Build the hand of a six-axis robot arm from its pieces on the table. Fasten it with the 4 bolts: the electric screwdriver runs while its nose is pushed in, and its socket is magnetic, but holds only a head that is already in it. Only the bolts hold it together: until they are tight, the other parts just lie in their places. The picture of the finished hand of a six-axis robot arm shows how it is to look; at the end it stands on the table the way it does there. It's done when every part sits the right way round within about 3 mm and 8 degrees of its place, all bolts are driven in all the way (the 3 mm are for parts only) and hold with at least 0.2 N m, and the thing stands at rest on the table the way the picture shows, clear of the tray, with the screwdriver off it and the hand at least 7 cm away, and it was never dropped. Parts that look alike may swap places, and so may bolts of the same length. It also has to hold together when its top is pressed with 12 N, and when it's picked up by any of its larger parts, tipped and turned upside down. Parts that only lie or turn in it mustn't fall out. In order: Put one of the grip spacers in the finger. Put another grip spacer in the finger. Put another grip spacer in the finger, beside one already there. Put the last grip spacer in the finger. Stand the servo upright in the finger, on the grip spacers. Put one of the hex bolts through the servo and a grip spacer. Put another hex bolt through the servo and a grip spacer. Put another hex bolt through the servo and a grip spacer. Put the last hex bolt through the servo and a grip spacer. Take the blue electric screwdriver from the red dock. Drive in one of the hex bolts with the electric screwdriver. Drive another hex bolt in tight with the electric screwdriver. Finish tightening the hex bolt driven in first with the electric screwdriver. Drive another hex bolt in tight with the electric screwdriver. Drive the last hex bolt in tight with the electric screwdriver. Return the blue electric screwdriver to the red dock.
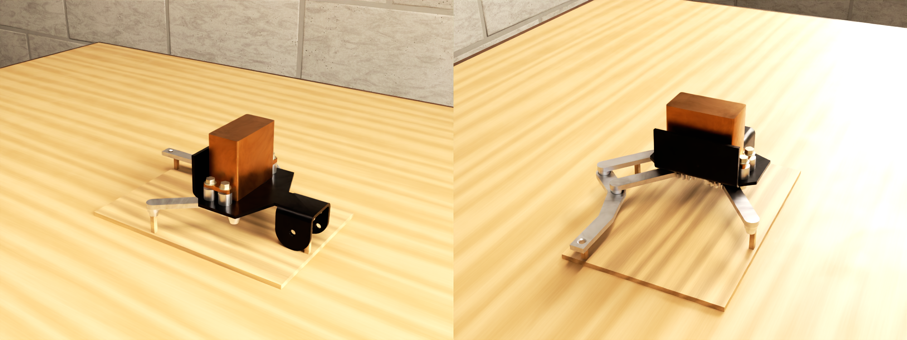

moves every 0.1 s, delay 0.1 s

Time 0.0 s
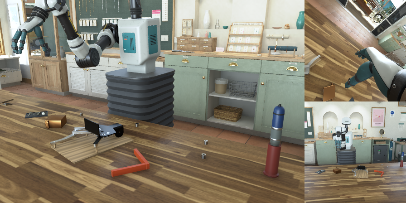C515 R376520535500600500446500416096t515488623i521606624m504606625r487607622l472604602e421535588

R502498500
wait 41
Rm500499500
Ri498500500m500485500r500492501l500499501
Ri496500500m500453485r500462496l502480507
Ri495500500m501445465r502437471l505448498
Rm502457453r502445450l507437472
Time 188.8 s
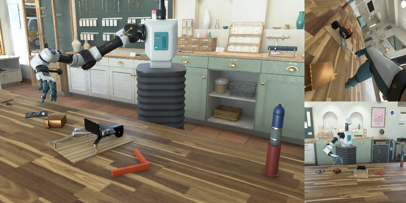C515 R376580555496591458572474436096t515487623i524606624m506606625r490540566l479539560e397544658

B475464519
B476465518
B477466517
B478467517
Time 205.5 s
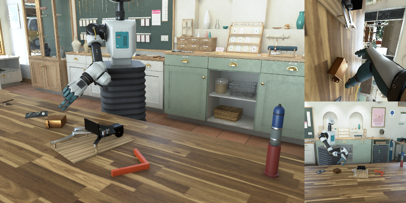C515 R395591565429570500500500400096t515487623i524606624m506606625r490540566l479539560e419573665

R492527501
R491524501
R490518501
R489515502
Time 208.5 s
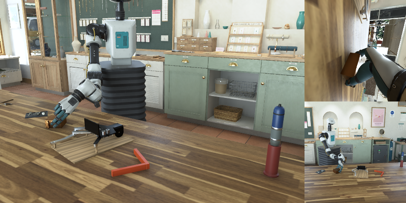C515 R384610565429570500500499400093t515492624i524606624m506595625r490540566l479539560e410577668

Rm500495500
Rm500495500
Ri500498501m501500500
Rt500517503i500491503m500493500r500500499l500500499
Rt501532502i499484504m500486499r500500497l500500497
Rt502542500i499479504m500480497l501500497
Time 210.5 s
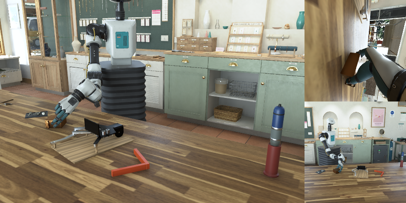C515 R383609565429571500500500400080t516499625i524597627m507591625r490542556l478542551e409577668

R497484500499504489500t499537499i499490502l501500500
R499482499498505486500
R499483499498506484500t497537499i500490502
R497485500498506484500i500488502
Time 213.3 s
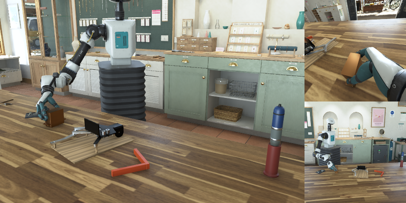C515 R379603566561571465450501414081t514499625i524598627m505591625r490543556l478542551e363574685

R501503501i499490502
hold
hold
hold
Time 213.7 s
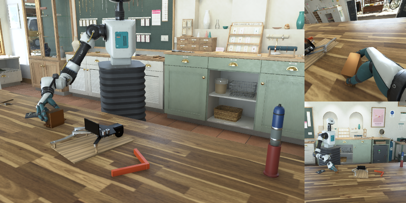C515 R379604566561571464450500414081t515499625i524599626m506591625r490543556l478542551e363574685

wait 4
R502503500t503531500i499491502m500482498
Rt501513502i500496501m500493500
Rt500499500i500501500m500501500
Rt500498500i500502500m500503500
Rt500498500i500502499m500504500
hold
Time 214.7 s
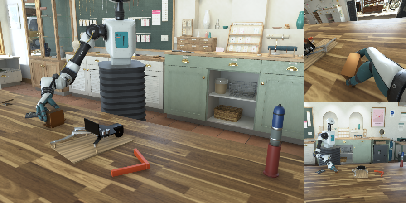C515 R379604565561571464449500414090t514493624i524603625m506594625r490543556l478542551e363574685

Rm500502500
hold
Rt501505501
Rt501505502
Rt501506502
hold
Rt501507502
R502504502t502509502
Rt502510502
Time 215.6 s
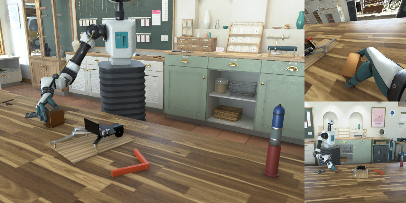C515 R379604565561570464449500414095t514490624i524603625m506596625r490543556l478542551e363574685

Rt502510502i499499500
Rt501509502
Ri499498500
hold
Rt501507501i500498500
Rt501506501
Rt501505500
Ri500498500
Ri500498500
hold
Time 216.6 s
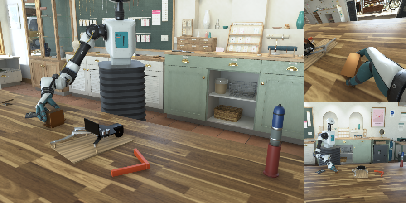C515 R378604565561570464449500414089t515495624i524602626m506596625r490543556l478542551e363574685

R503503502i500499500
Ri500500499
hold
Ri501501499
Ri501502499
hold
Ri500502498
hold
Ri500503498
hold
Ri500503498
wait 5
Rt500503501
Ri501503498
hold
hold
hold
hold
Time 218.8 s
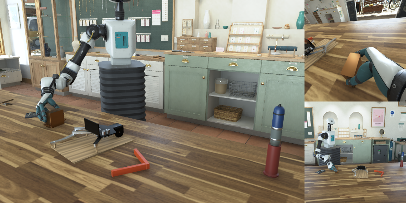C515 R379604565561570464449500414090t515495624i524605625m506596625r490543556l478542551e363574685

hold
hold
Ri500502499
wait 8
Ri500501499
Ri500501499
hold
Rt500504501i500500499m500498500
R499498504t501499500i500503498m500509500r500499504l500499503
R493490507t501498500i499505498m500510500
R488482510t501498499i500506497r500498507l501498506
R485477511t501498499i500505498l500499503
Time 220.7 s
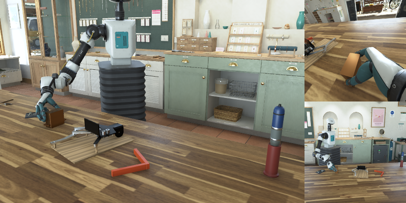C515 R377602567561571465449501414096t515494624i523605624m506604626r490542559l478541553e358572687

R487474510t500497500i500501500r500500504l500500503
R490469508t500496500i500499501r500500502l500500502
R494470505500497502500t499497500r500500502
R497475502499492505500t499500500i500497501m501498500
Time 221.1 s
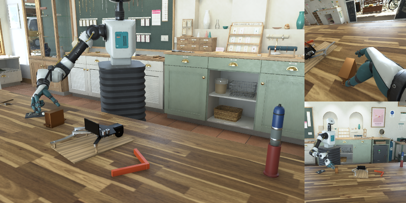C515 R371590570561571465450500414096t515490624i523606624m506605626r490541564l478540557e347564689

R501484499498488507500t500501500r500500502l500500501
R503490497497485508500t500502501m500499500l501499502
R504496497498483509500t500505501i501500500m500499500l501499501
R504497498498482510500t500502501i500501500l501499501
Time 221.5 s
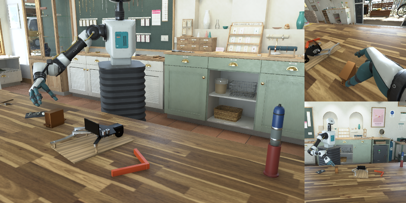C515 R371585570559576474466493406096t515491624i523602626m506604625r490541566l479539559e345559686

R505496498497483510500t500504501m500499500
R505496498497483510500t500512502i500496501m500494500r500500498l500500498
R506496497497483510500t500522503i500490503m500489501r500500497
R506496497497483510500t501534501i499484503m500483500l501500497
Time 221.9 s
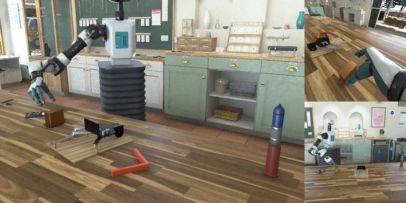C515 R373585569553584485493487401086t515499626i524600626m506600625r490541565l479539559e347558680

R507496498498483510500t501524500i499488502m500489500r500500497l501501497
R507495499498483510500t501521496i499489501m500489499r500500497
R506495499497483510500t501504497i500496498l500500498
R506495499497483509500t499483498i501501496m500498500r500499503l500499503
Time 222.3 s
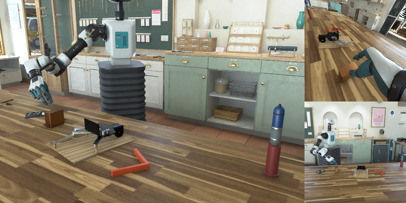C515 R375584568543590494519484403037t516531626i522580629m506584625r490541562l479540555e351558673

R506495499497483509500t499471499i501509496m500507500l500499503
R506495499497483510500t499476500i501509498r500499503
R506496499497483510500t500485500i501510500m500508500r500500502l500500502
R505496499498483510500t500497500i501502500m500499500r500501501
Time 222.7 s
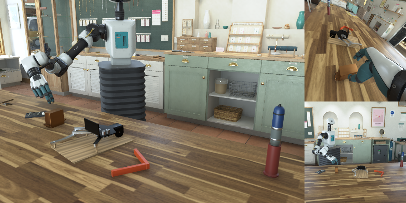C515 R377583567531595499545485412068t515506625i523587626m506589625r490539565l479539558e357557665

R505496498498483510500t500499500i500502500m500501500
R505496498497483510500i500502500m500499500
R506496499497483510500t500502500i500501500m500499500
R506496500498483510500t500509500i500497500m500495500r500500499l500501499
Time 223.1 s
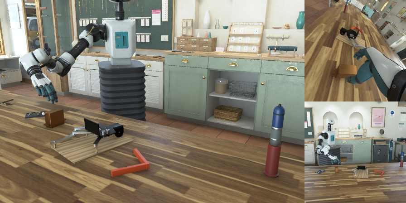C515 R378583566517599502567490427072t515503625i524591626m506590625r490540566l479539559e364555657

R506495499498484509500t501518500i499491500m500490499r500500497l500500498
R506495499498485509500t502530496i499485499m500485497l501500497
R505496500498488507500t500495499i500500499m500502500r500500501l500500501
R504496500498491505500t499486500l500500502
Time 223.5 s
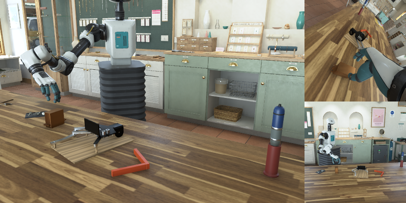C515 R380582565503600501583498444038t516525623i523580626m506578624r490540563l479539557e370553651

R502497501499495503500i501508500l500500502
R501497501l500500501
hold
hold
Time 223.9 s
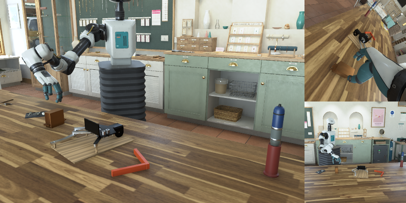C515 R380581565500600500586500450066t515506624i524587625m506587625r490540566l479539559e371552650

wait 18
R501499501
R500506502
R499515503500501500500
R499521503
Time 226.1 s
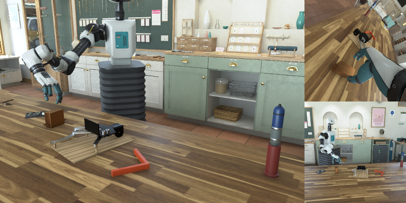C515 R380585565500600500586500449066t515506624i524587625m506587625r490540566l479539559e371553651

R500523501500501500500
R502522500
R502519501
R501516501
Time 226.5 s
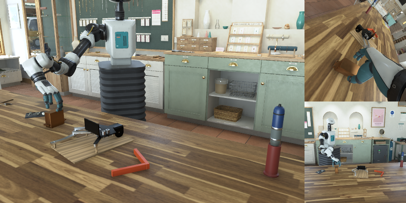C515 R380595565500600501586500448066t515506624i524587625m506587625r490540566l479539559e373555652

R499513502
R499507502
R500501501
R501498501
